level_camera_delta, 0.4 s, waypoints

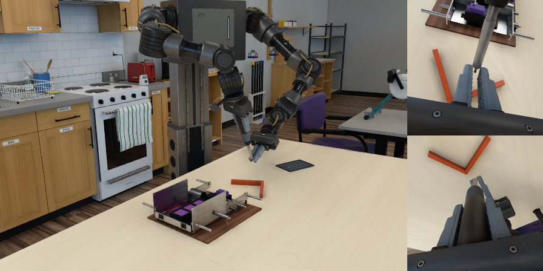R 142 343 1402, 27 91 33, -60 -11 79, 30. L 190 487 1462, -51 60 -61, -77 0 64, 9. Base. Camera 602, 0 26 97, 100 2 0

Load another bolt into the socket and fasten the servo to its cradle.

R468470418478500517470 L592515600548480482501 B500500500
